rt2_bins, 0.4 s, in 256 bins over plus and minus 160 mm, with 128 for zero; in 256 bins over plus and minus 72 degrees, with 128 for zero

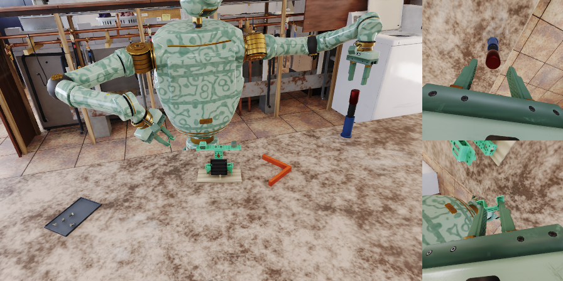R 354 -180 910, -28 53 -80, 55 -60 -58, 23. L 284 620 1027, 0 0 -100, -98 -18 0, 56. Base. Camera 1248 -181 1392, -86 16 -49, 20 98 -5

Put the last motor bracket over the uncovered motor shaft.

0 148 193 149 102 156 105 211 125 133 118 128 128 128 125 128 128 128
